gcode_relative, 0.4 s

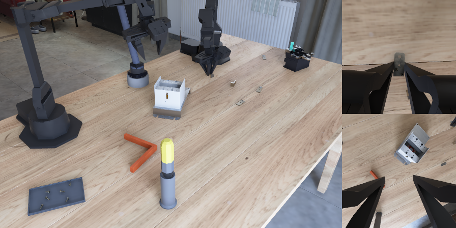R 309 -188 280, -3 20 -98, 32 93 18, 50. L 230 244 41, 9 7 -99, 7 99 7, 17. Camera 1019 -832 664, -59 60 -54, 72 69 -1

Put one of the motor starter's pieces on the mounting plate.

T1 G91 G1 X35.6 Y34.4 Z-17.1 A14.3 B12.1 C-21.4 S38.3
T2 G91 G1 X16.6 Y-21.9 Z17.8 A-5.4 B7.2 C23.0 S6.9
